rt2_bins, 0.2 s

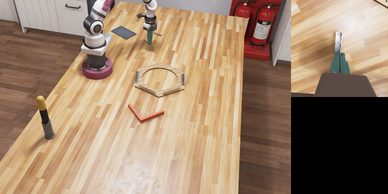R 237 278 63, 1 0 -100, -49 -87 -1, 0. Camera 603 -1361 1107, -17 73 -66, 97 25 2

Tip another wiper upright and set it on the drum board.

0 132 111 129 129 129 74 254
